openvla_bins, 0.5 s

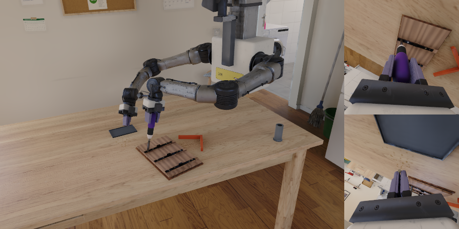R -258 51 1508, -12 97 -19, 75 21 63, 2. L -99 25 1296, -16 94 31, 78 -7 62, 34. Base. Camera 763, -4 -90 -43

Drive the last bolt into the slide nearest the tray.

157 123 116 108 77 174 8 141 121 136 116 120 145 4 128 128 128
